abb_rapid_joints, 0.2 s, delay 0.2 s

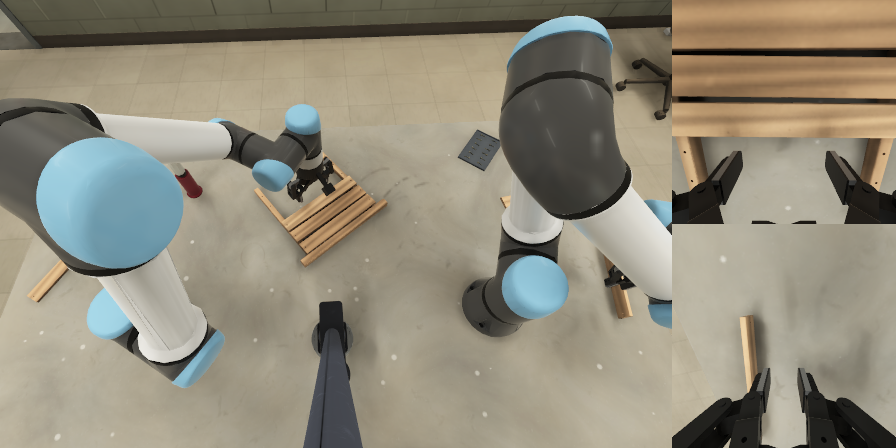R joints -113 -24 147 123 90 -100, 85 -708 94, 0 1 -100, 22 98 1, 30. L joints 32 17 118 136 90 -112, 418 39 52, 0 -1 -100, -60 80 -1, 85. Camera -97 -3 844, 45 -2 -89, -5 -100 0
T_ROB_R: MoveAbsJ [-112.6,-23.7,147.3,123.0,90.2,-99.9], vmax, fine, tool0;
T_ROB_R: g_MoveTo 30.5;
T_ROB_L: MoveAbsJ [31.8,17.2,117.9,135.5,89.7,-111.6], vmax, fine, tool0;
T_ROB_L: g_MoveTo 85.1;

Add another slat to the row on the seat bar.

T_ROB_R: MoveAbsJ [-111.0,-11.1,143.5,132.2,89.8,-98.3], vmax, fine, tool0;
T_ROB_L: MoveAbsJ [33.3,8.3,119.2,135.6,91.1,-105.9], vmax, fine, tool0;
T_ROB_L: g_MoveTo 58.1;
